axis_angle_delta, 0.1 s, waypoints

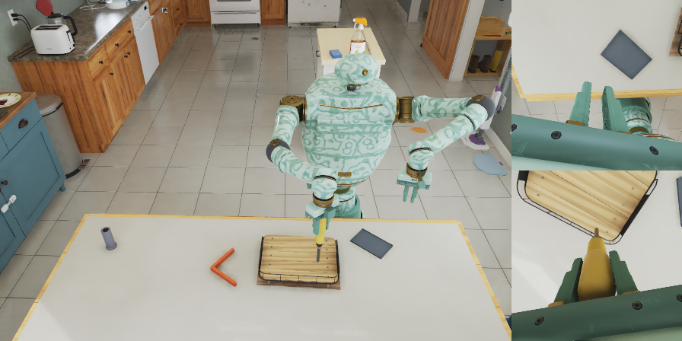R 620 -137 281, 2 0 -100, -64 77 -1, 34. L 442 199 270, 0 -1 -100, -26 -97 1, 16. Base. Camera 1642 -248 1305, -79 -8 -60, -7 100 -4

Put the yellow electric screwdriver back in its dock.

right position: -2.3 -7.4 1.0; rotation: -0.01 0.04 -1.00 10.3; gripper: 0.0
left position: 0.0 -0.1 0.0; rotation: 0.96 -0.28 -0.10 0.1
base: 0.0 0.0 0.0
